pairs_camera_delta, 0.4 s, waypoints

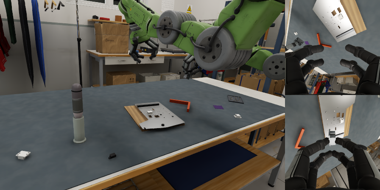R 229 -120 914, -54 77 33, -81 -37 -44, 10, tips 18 -13 146, 18 13 146, -18 4 146, -18 -7 146. L 23 -175 873, 31 81 51, -92 13 36, 46, tips 18 35 137, 18 -26 131, -18 -28 131, -18 26 131. Base. Camera 404, 6 -95 -31

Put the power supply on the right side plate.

R: position x=+21 y=-67 z=+58 rotation rx=-1.2 ry=-9.5 rz=+7.5 grip=-9 thumb thumb_x=+0 thumb_y=+13 thumb_z=-5 index index_x=+0 index_y=-19 index_z=-8 middle middle_x=+0 middle_y=-19 middle_z=-10 ring ring_x=+0 ring_y=+19 ring_z=-10 | L: position x=+89 y=-14 z=+30 rotation rx=+13.5 ry=+19.7 rz=+3.0 grip=-11 thumb thumb_x=+0 thumb_y=-7 thumb_z=-4 index index_x=+0 index_y=+7 index_z=-2 middle middle_x=+0 middle_y=+7 middle_z=-2 ring ring_x=+0 ring_y=-6 ring_z=-2 | base forward=+0 left=+0 turn_left=+0.0
